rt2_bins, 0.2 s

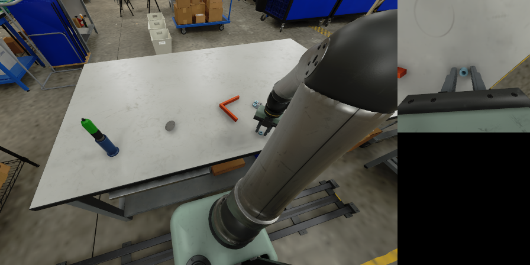R 327 -250 15, 0 0 -100, -72 -69 0, 28. Base. Camera 4 131 548, 58 -15 -80, -25 -97 0

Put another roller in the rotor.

0 128 128 128 128 128 128 255 128 128 128
